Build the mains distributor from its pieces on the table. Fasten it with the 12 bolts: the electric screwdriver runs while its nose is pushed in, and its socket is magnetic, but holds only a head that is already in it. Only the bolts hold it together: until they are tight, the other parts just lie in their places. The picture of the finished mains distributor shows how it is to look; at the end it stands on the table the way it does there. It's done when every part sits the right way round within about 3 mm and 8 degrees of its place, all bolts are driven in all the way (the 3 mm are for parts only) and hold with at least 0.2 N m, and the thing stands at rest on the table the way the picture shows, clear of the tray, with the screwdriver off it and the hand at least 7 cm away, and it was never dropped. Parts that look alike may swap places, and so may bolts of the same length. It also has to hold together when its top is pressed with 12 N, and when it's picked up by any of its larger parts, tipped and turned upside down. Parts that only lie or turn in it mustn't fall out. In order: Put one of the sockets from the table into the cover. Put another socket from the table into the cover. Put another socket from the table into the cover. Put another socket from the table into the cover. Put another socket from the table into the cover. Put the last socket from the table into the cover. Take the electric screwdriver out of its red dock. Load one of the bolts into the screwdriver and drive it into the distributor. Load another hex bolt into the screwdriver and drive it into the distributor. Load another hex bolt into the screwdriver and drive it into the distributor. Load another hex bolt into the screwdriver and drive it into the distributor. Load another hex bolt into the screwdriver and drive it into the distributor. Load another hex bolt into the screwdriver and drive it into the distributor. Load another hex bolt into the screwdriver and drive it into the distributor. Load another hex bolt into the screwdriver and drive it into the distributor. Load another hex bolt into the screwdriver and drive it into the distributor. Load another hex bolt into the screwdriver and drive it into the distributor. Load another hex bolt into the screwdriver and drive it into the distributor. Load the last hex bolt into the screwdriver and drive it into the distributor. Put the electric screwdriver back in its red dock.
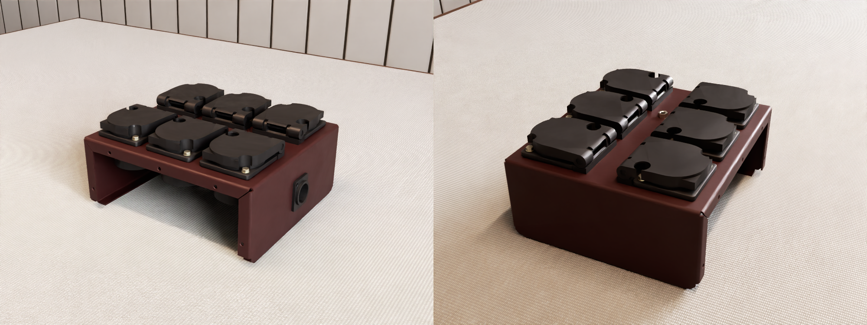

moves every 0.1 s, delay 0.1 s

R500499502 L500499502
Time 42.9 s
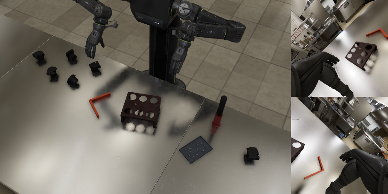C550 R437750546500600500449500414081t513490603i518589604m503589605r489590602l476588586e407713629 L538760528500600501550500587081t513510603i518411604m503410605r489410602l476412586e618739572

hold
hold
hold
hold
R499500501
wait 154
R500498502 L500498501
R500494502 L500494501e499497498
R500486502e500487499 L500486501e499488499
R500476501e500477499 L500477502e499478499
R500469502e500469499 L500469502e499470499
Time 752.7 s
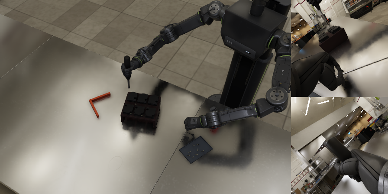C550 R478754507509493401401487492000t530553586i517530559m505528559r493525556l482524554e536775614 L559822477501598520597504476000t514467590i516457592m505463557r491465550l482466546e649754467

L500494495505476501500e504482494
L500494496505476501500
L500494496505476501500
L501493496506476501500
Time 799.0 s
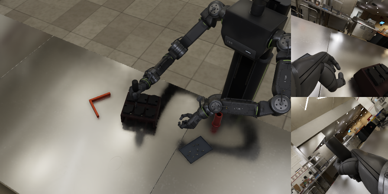C550 R488772483508495401401487492000t529554586i516530560m504529560r493525556l482524554e548785590 L542804473424552539532477592002t514471590i515450592m505463562r491467556l482467550e658770471

Rt498505497
Ri502508488
hold
Rr498512487
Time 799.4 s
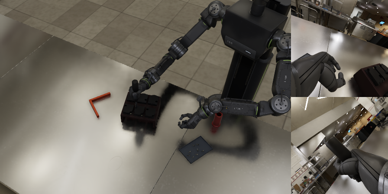C550 R488772483509495401401487492000t529554586i516530560m505529559r493525556l482524554e548785590 L542804473424552539532477592002t514471590i515450592m505463562r491467556l482467550e658770471

Rt499502498l500511484
Rt500501499
hold
Rl499510484
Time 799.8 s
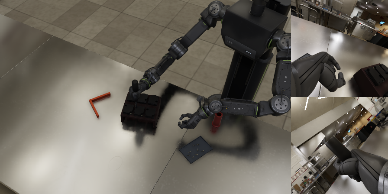C550 R488772483508495401401487492000t530554586i517530560m505529559r492525556l483524554e548785590 L542804473424552539532477592002t514471590i515450592m505463562r491467556l482467550e658770471

hold
hold
Ri501508487
hold
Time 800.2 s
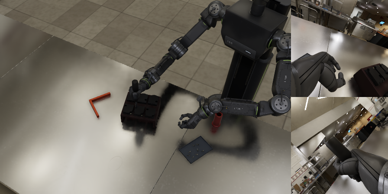C550 R488772483508495401401487492000t530553586i517530560m505529559r492525556l482524554e548785590 L542804473424552539532477592002t514471590i515450592m505463562r491467556l482467550e658770471

Rl499510484
hold
hold
Rt498502499
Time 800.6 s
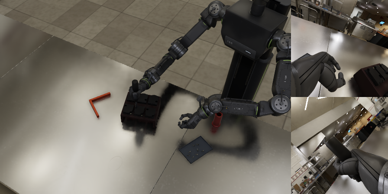C550 R488772483508495401401487492000t530553586i517530559m505529559r492525556l482524554e548785590 L542804473424552539532477592002t514471590i515450592m505463562r491467556l482467550e658770471

Rt498503499r499512487
hold
Rt499502499i500508487
hold
